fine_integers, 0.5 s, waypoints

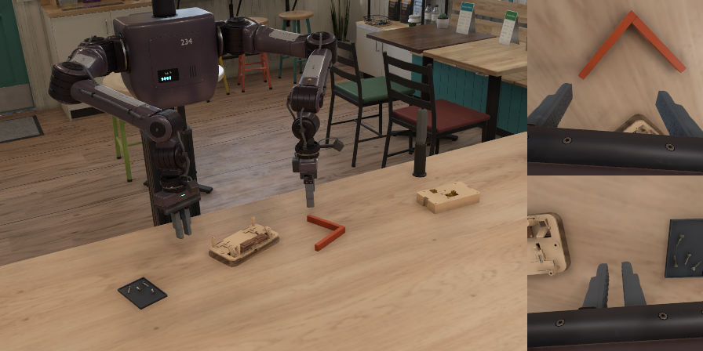R 585 -163 884, 10 3 -99, 35 -94 1, 15. L 546 230 873, 5 2 -100, 87 -49 3, 98. Base. Camera 1965 -524 1662, -84 36 -41, 42 91 -5
58522,-16268,88400,-30779,-5497,-1618,1489,54562,23037,87308,27054,15739,800,9776,0,0,0

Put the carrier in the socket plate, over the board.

58524,-16235,88423,-30785,-5491,-1608,1489,55493,32426,87219,22681,21657,15,11000,-1,-2,2
